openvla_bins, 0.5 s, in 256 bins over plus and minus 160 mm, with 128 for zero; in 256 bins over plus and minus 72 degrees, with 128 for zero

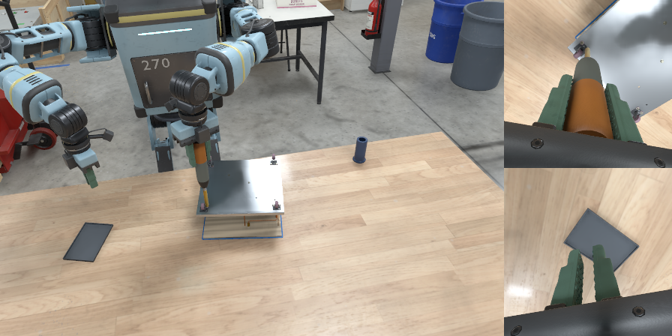R -466 40 1163, 4 78 62, 66 44 -60, 12. L -139 -25 1061, 3 78 63, 81 -39 44, 34. Base. Camera 927, -4 -78 -62

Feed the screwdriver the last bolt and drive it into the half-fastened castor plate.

128 128 128 128 128 128 29 128 134 133 128 128 128 2 128 128 128
